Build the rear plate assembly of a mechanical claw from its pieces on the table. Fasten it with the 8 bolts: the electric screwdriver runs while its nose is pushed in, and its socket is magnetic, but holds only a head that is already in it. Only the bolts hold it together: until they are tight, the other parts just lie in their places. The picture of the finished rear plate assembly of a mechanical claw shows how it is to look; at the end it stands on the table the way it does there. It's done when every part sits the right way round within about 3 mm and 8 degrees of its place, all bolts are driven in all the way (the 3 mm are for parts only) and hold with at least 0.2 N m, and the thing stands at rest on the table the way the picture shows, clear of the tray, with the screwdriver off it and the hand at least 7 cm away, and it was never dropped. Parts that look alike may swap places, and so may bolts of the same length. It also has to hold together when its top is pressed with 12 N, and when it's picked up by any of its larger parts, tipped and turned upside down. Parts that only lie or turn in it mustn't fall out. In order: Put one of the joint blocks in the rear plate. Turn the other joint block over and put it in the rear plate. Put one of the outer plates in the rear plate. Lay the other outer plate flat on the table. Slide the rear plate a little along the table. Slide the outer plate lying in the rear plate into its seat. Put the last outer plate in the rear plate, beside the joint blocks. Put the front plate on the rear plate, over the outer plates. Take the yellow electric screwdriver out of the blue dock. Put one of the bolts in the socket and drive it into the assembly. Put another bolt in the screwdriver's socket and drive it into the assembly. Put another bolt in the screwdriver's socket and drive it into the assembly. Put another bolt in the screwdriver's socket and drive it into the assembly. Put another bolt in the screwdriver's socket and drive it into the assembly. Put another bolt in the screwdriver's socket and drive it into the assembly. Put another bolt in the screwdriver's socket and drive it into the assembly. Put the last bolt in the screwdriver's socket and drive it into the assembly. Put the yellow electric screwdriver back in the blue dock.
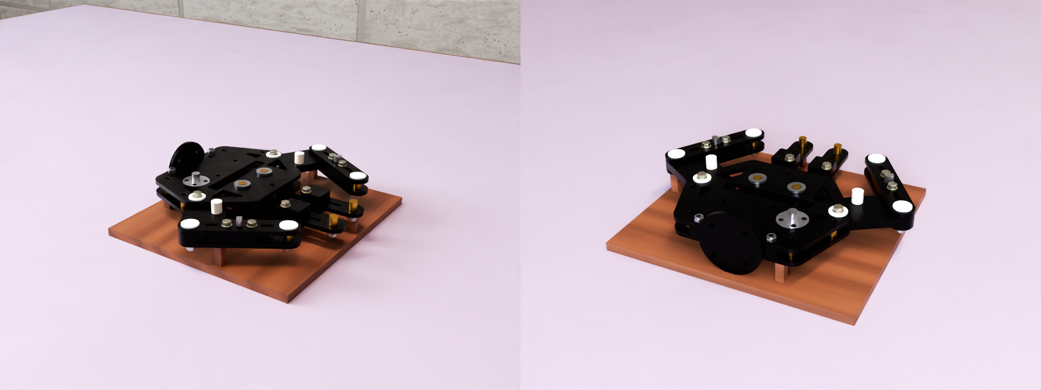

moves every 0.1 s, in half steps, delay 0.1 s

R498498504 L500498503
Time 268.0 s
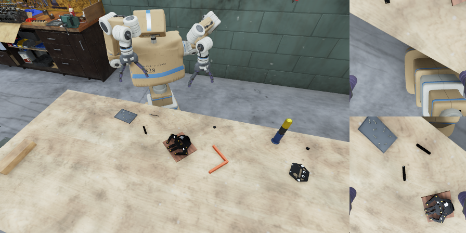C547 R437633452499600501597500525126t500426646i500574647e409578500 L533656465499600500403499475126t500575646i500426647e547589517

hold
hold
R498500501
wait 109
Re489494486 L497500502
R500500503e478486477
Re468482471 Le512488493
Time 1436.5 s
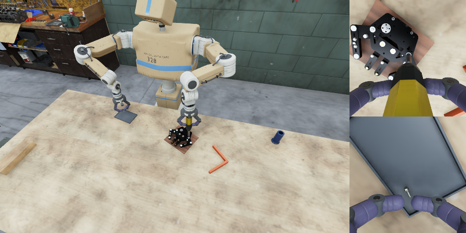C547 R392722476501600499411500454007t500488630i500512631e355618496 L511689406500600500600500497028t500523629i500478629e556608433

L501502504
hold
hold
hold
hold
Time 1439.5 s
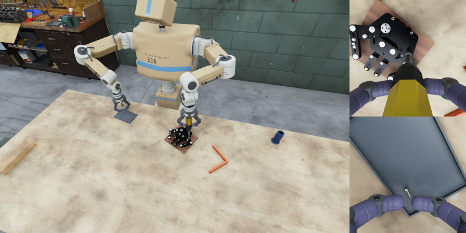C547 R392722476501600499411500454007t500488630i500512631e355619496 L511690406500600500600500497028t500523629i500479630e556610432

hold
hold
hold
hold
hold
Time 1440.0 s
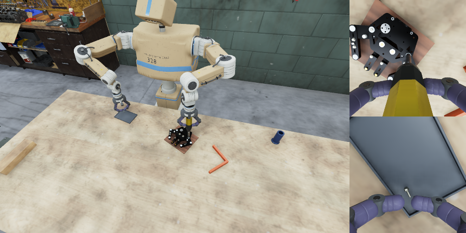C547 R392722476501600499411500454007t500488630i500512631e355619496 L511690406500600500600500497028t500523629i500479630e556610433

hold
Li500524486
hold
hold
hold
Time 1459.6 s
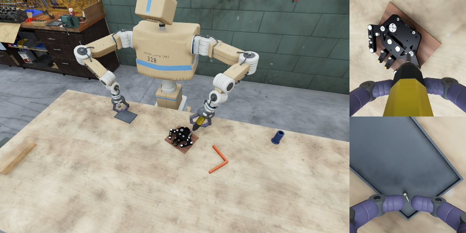C547 R390723474500600499405500468006t500488630i500511631e354619497 L523689406461592501592539497028t500523630i500479630e587614445

hold
R500498503500498500500
hold
hold
hold
hold
hold
hold
hold
hold
hold
hold
hold
hold
Lt500484490
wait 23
R499506506500492500500
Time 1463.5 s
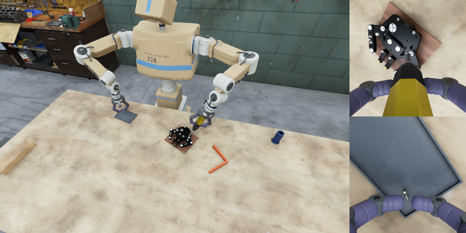C547 R390722474500600499407500462007t500488630i500512631e354619497 L523688406461592501592539497028t500523630i500479630e587614445

R500518510500484500500
R499520508499486498500
R499516506499492498500
R498508504
R500502503
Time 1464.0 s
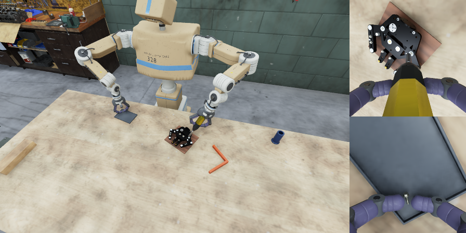C547 R390727476501600499411500454007t500488630i500512631e354621497 L523688406461592501592539497028t500523630i500479630e587614445

R498498501498500501500
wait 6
R500500503 Li500524487
hold
R500500503
hold
hold
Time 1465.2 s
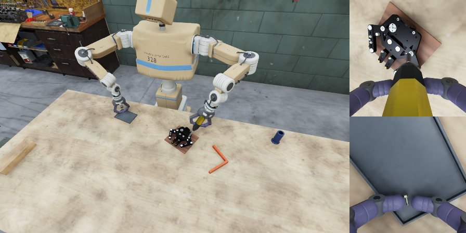C547 R390727475500600499411500454006t500488630i500511630e354622497 L523688406461592501592539497028t500523630i500479630e587614445

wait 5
Rt500499501
hold
hold
R500502503
Rt500501500i500498500
Ri500497499
Rt500503498i500494497
Rt500504498i500494497 Li500524486
Ri500495497
Rt500499502i500503502
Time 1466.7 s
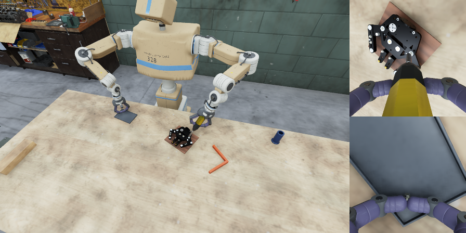C547 R390727476501600499411500454000t500491628i500506628e354622497 L523689406461592501592539497028t500523630i500479630e587614445

R500498503t500498503i500504503
Ri500504503
hold
Rt500498502
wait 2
Rt500497502
Ri500502501
hold
Rt500504501i500496501
hold
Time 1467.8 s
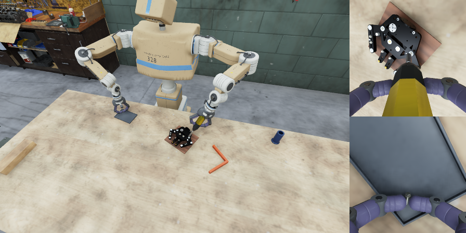C547 R390727476500600499411500454002t500490630i500509630e354622497 L523689406461592501592539497028t500523630i500479630e587614445

Rt500504500i500495500
Rt500500499i500498498
Rt500502498i500495497
Rt500502498
hold
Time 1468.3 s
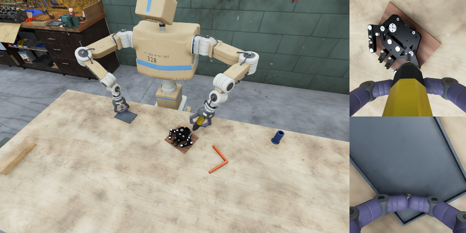C547 R390727476500600499411500454000t500493630i500507630e354622497 L523689406461592501592539497028t500523630i500479630e587614445

R500502503
Rt500503498i500495497
Ri500494497
Rt500504498
Lt500484491
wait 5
Re489532516
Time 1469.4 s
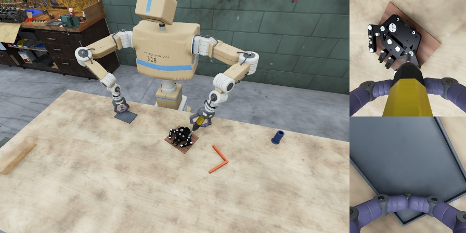C547 R390727476500600498411500454000t500493629i500507630e354622497 L523689406461592501592539497028t500523630i500479630e587614445

hold
hold
hold
hold
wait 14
R500498503
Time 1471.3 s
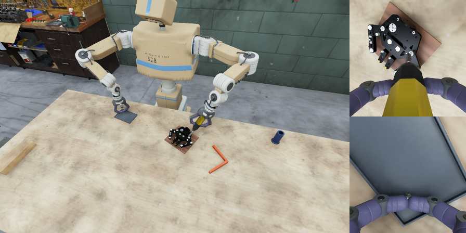C547 R390727476500600498411500454000t500493629i500507630e353626499 L523689406461592501592539497028t500523630i500479630e587614445

R500496503
R498490501
R498486501500502500500
R500484503500516500500
R501484502500534500500
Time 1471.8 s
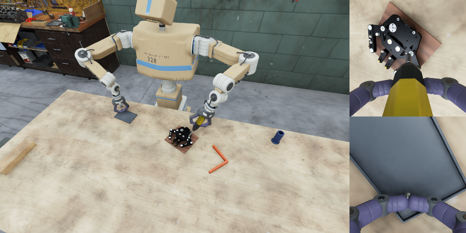C547 R390725475500600498409500458000t500493629i500506630e353625499 L523688406461592501592539497028t500523630i500479630e587614445

R500488500500560500500
R503494498500582500500
R503498498500594500500
R504496495500598500500
R502496496500596500500
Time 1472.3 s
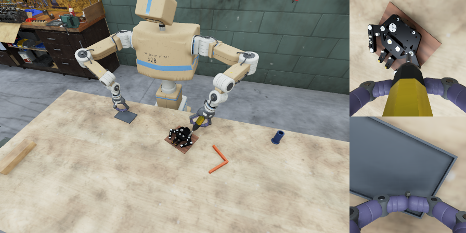C547 R390724475499600499402500520000t500493629i500506630e353626500 L523688406461592501592539497028t500523630i500479630e587614445

R503496498498594501500e503504498
R505496496498594501500
R505498496500596500500
R505500496500598500500
R504496495498596501500 L498492504
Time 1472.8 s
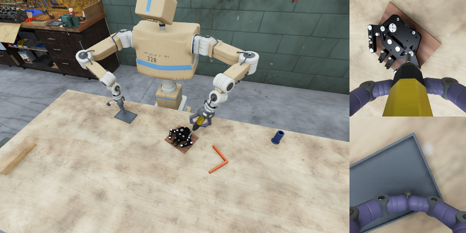C547 R392723474498600500461500592000t500493629i500506630e353629499 L523689406461592501592539497028t500523630i500479630e587614445

R505496496498594501500 L489478508
R502496496499596498500 L478464514
R502498496499598498500e505498494 L459460528499500506500
R502498496500596500500e508488487 L442468543501500512500
R504496495500596500500 L434486552502500519500
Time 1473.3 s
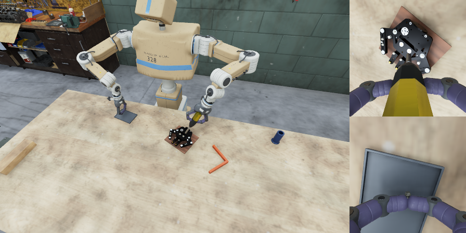C547 R393723472498600500545500589000t500493629i500506630e354629498 L515682411458591501591542497028t500523630i500479630e587612445

R504496495500594500500i500494496 L432502553501500522500
R503498498500596500500e506496491 L430512557501500524500
R503498498500594500500 L433516558502500526500
R502496496500596500500e505498494 L432518559502500526500e501534502
R504496495500596500500 L429518558500500527500
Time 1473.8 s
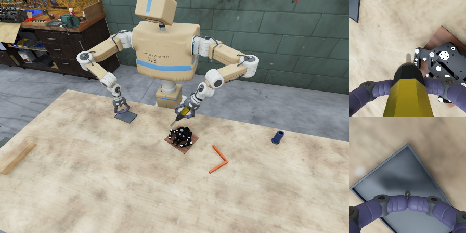C547 R394723471499600502597500524000t500493629i500506630e355629497 L496686425440580502580560498028t500523630i500479630e588620446

R505498496500598500500e508496491 L426520558499500526500
R505500496500596500500 L430520557501500524500
R504496495498598501500e505500494 L427520560502500526500
R502496496500596500500 L429522558499500526500
R502496496500594500500e505492494 L428522557499500526500
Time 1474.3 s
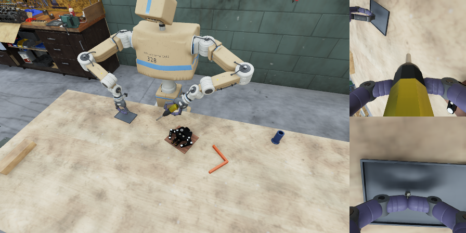C547 R396723468500600502580501440000t500493629i500506630e357630496 L477692439424565502565576498028t500523630i500479630e584633445

R503496498499596498500 L428526557501500524500
R505496496500598497500 L426528558501500524500
R503498498502594493500e493510508 L424528559499500526500e453578508
R502496496500576487500 L423526558499500526500
R499498498502554483500 L425526554501500524500
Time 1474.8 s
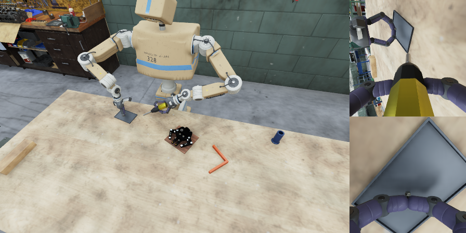C547 R397723467505600501516500401000t500493629i500506630e357630496 L458698453412548503548588498028t500523630i500479630e575648446

R498498501501530482500 L426524545500500520500
R498498501500510480500 L429526536499500516500
R498498501499500478500 L432524526500500510500
R498498501500500480500 L439520516499498506500e439532508
R500496503498500481500 L444516509
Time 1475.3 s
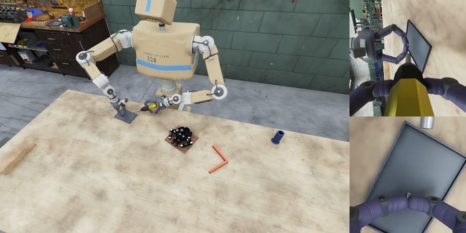C547 R396723466524597500497501400000t500493629i500506630e350632505 L438705462406535503535594499028t500523630i500479630e557666451

R501496502498500481500 L450516507
R498498501498500484500 L456512508500500500500
R498498501499500488500 L465510506
L480504503
R503496500500500497500 L494500502
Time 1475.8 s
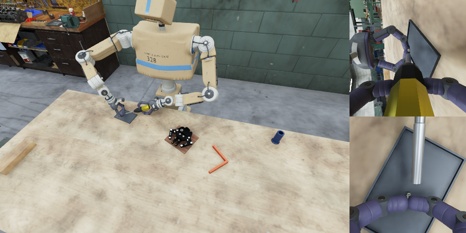C547 R396722466535594499497500400000t500493629i500506630e347633509 L427709463406535503535594499028t500523630i500479630e547670453

L501496502
hold
R502498503
hold
hold
hold
hold
hold
hold
hold
hold
hold
hold
hold
hold
hold
hold
hold
hold
hold
hold
hold
hold
hold
hold
hold
hold
hold
hold
hold
Ri500493496
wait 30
L502496503
L500498510
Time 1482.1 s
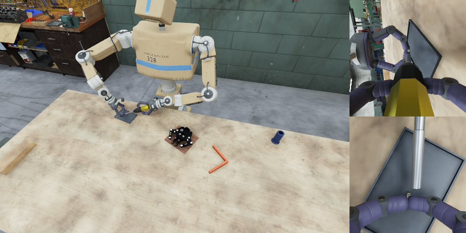C547 R396722466536593499497500400000t500493629i500506630e347633510 L426709463406535502535594499028t500523630i500479630e546670453

L498498514
L497500512
R501494502 L498500507
L498498504
L498498504
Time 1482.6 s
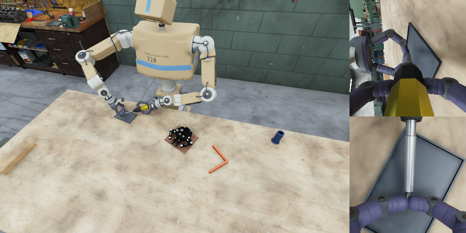C547 R396722466536593499497500400000t500493629i500506630e347633510 L425710465406535502535594499028t500523630i500479630e545671454

L497498502
L497498502
Rt500503499 L496498501
hold
L496498501
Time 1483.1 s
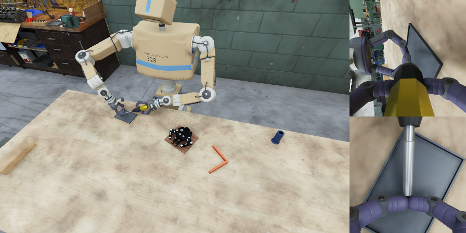C547 R396722466536593499497500400000t500493630i500506630e347633510 L424711465406535502535594499028t500523630i500479630e544671455

Rt500503498 L496498501
L494498502i500523487
L494498502
L491498502
hold
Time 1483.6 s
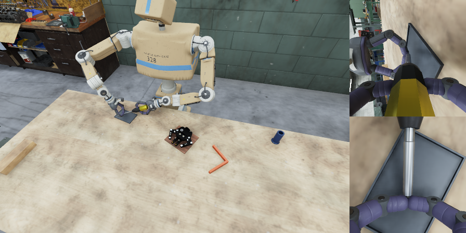C547 R395722466536593499497500400000t500493630i500506630e347633510 L423711465406535502535594499028t500524630i500479630e543672455

hold
hold
hold
L498498501
L501496502
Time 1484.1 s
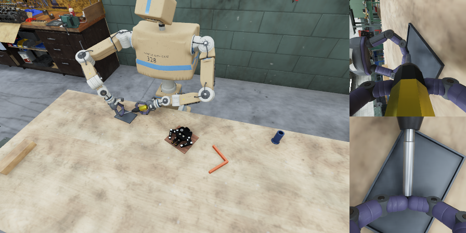C547 R395722466536593499497500400000t500493630i500506630e347633510 L423711465406535503535594499028t500524630i500479630e542672455

L504494502
L506494501
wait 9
Ri500495496
Rt500502499i500496497
hold
Ri500497498 Lt500483491
Rt500501499
R504496502
R500498503
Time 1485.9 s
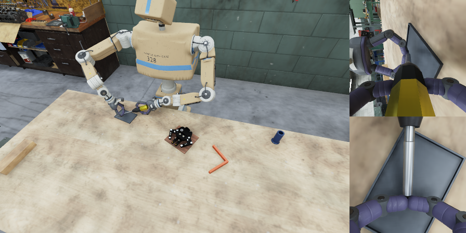C547 R396722466536593499497500400000t500492630i500506630e347633510 L424711465406535502535594499028t500524630i500479630e543672455

R496500501i500498499
R491502502t500501500
R488502504
R485504504
R487504502
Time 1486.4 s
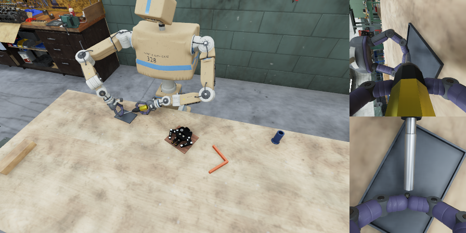C547 R393723467536593499497500400000t500492630i500506630e346633511 L423711465406535502535594499028t500524630i500479630e543672455

R491504502
hold
hold
hold
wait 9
Rt500502499
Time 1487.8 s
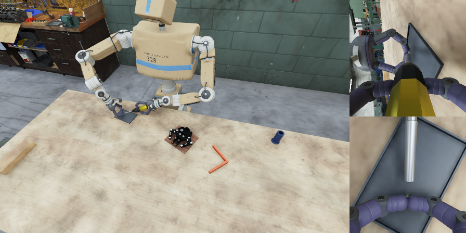C547 R391724467536593499497500400000t500492630i500506630e346633511 L423711465406535502535594499028t500524630i500479630e543672455

hold
hold
Rt500501499
hold
hold
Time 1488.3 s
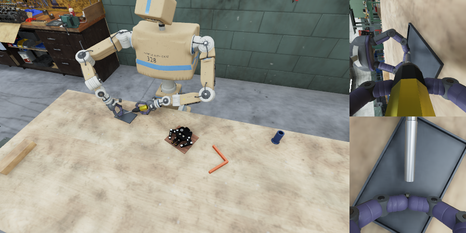C547 R391724467536593499497500400000t500493630i500506630e346633511 L423711465406535502535594499028t500524630i500479630e543672455

hold
hold
Li500522488
Lt500483490
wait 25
Rt500502499
Rt500504498i500495497
Rt500504497i500494496
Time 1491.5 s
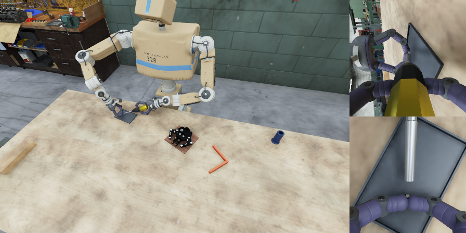C547 R391724467536593499497500400000t500493630i500506630e346633511 L423711465406535502535594499028t500524630i500479630e543672455

Rt500504497
Ri500493496
hold
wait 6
R503496500 L508494497
R504494499 L515490494e508488487
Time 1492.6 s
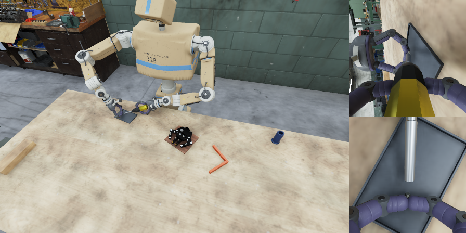C547 R391724467536593499497500400000t500493630i500506630e346633511 L423711465406535502535594499028t500524630i500479630e543672455

R509492498 L518488491
R514492499 L517490492500502500500
R518490501 L512494496
R520490503
R517490502
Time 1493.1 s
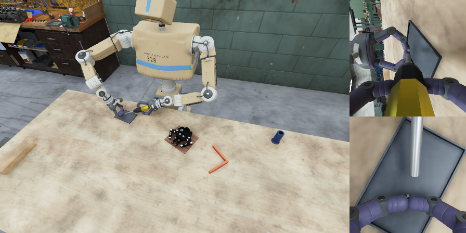C547 R393723466536593499497500400000t500493630i500506630e347633511 L426710463406535503535594499028t500524630i500479630e546669452

R516492501
hold
R506496501
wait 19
Rt500504498
hold
